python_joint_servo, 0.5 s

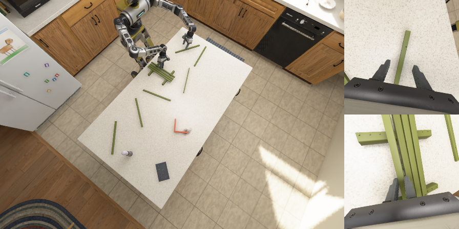R joints 82 28 -101 92 63 -93 65, 490 -185 45, 18 -40 -90, 1 -91 41, 17. L joints 69 31 -66 65 83 -95 -91, 532 187 72, -14 -22 -96, -85 53 0, 60. Torso joints 354. Base. Camera 1098 -901 1364, -15 26 -95, 80 59 4
right.servo_j([1.429, 0.497, -1.754, 1.608, 1.092, -1.628, 1.126])
right.gripper.move(0.017)
left.servo_j([1.208, 0.536, -1.146, 1.131, 1.453, -1.649, -1.593])
left.gripper.move(0.060)
torso.move(0.354)
base.move(0.000, 0.000, 0.000)

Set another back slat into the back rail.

right.servo_j([1.425, 0.499, -1.756, 1.607, 1.089, -1.624, 1.123])
right.gripper.move(0.032)
